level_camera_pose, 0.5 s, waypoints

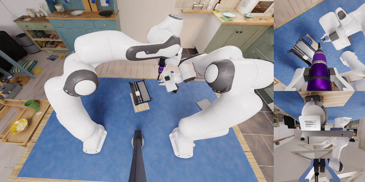R 206 675 532, -96 27 -13, 14 0 -99, 3. L 179 463 534, 0 100 1, 89 1 -45, 37. Camera 901, 0 83 55, 100 0 0
R551669383404527487514500401003 L545616383500600501589501455037

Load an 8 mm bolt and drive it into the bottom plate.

R551669383404526487514500401006 L548622383501600500589500455000
